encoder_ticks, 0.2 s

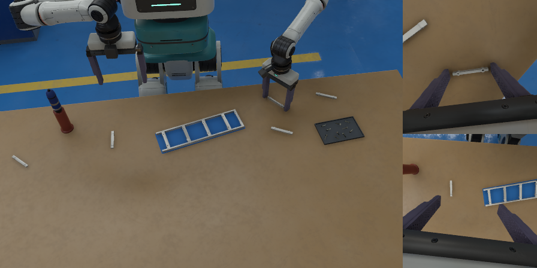R joints 107 34 -81 101 -72 105 -110, 420 -134 1036, 0 0 -100, 0 100 0, 128. L joints 96 91 -117 128 -103 73 -6, 298 386 774, 0 0 -100, -71 -70 0, 92. Torso joints 307. Base. Camera 1350 150 1920, -62 -3 -78, 1 100 -5
3263,2436,1126,3197,1226,3243,799,128,3138,3078,714,3502,873,2883,1977,92,307,0,0,2048

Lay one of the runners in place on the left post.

3263,2436,1126,3197,1226,3243,799,128,3136,3077,714,3501,872,2881,1982,74,307,0,0,2048
